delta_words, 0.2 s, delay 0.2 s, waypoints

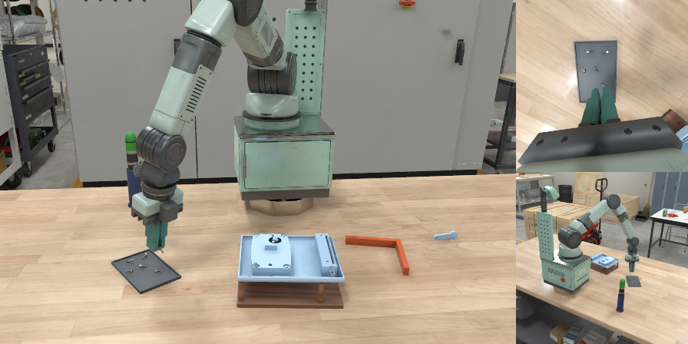R -212 493 884, -13 98 11, 66 0 75, 7. Camera 573, 0 35 94, 100 -1 0

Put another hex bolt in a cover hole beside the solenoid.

R right 63 up 44 away 10 tipaway 10 ccw 6 tipleft 12 close 3
